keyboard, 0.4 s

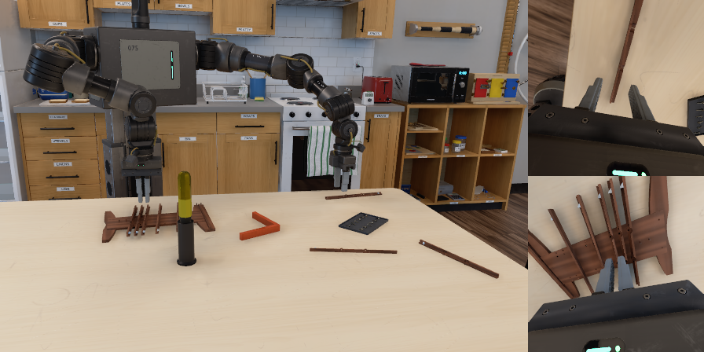R -345 422 1241, 0 100 0, -98 0 -17, 8. L 286 458 1527, 0 100 0, 31 0 -95, 46. Base. Camera 503, 1 27 96, 100 -2 0

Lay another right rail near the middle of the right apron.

L> d2 f5 s1 x26
